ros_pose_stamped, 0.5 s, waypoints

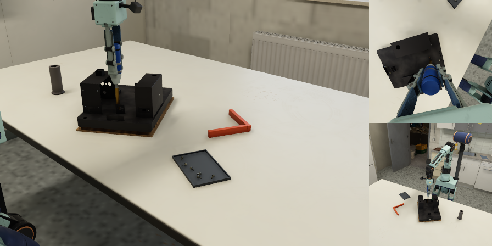R 455 -56 190, 0 0 -100, -84 -55 0, 36. Base. Camera -203 -953 514, 66 62 -42, 69 -73 0
pose: {position: {x: 0.4553, y: -0.0562, z: 0.1897}, orientation: {x: -0.879, y: 0.476, z: -0.001, w: 0.001}}
gripper: {position: 0.0358}
base: {forward: 0.0000, left: 0.0000, turn_left: 0.000}

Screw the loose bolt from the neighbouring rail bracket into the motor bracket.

pose: {position: {x: 0.4555, y: -0.0562, z: 0.1862}, orientation: {x: -0.879, y: 0.476, z: -0.001, w: 0.001}}
gripper: {position: 0.0000}
base: {forward: 0.0000, left: -0.0002, turn_left: 0.000}
